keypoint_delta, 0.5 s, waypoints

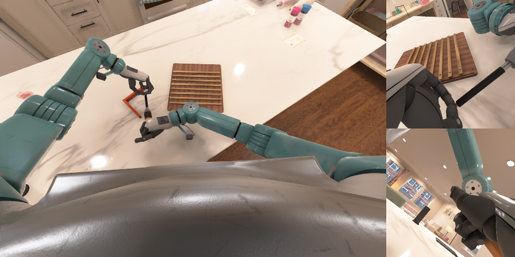R -205 489 160, -74 59 -31, -57 -80 -18, 0, tips 55 100 78, 22 40 58, 5 35 60. L -223 503 373, 7 94 -33, -96 -3 -28, 0, tips 18 -39 106, 19 -52 107, 7 -45 63. Base. Head -4 68. Camera 549, 0 93 38, 100 0 0

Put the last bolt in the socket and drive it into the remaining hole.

R500499500500500500500500500t500500500i500503500m499504496 L491497497517503505517500506t501496498i500505497m500500500 B500500500
